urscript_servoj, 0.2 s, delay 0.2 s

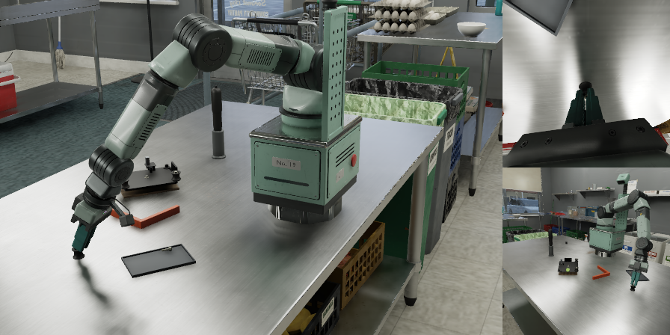R joints -74 68 -18 82 -16 17 74, 353 478 37, 43 9 -90, -17 99 2, 8. Camera -629 1469 713, 44 -83 -35, -88 -47 -2
servoj([-1.2892, 1.1832, -0.3195, 1.4356, -0.2838, 0.2967, 1.2998])
rq_move(233)

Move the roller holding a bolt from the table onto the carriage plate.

rq_move(146)
